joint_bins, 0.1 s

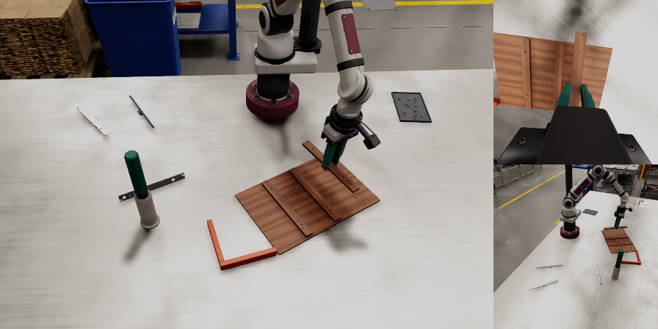R joints -18 35 102 -17 56 154, 367 114 851, -9 -5 -99, -51 86 0, 19. Camera 1082 -115 1591, -70 2 -72, 3 100 0

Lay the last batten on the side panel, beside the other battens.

122 134 128 129 122 137 1
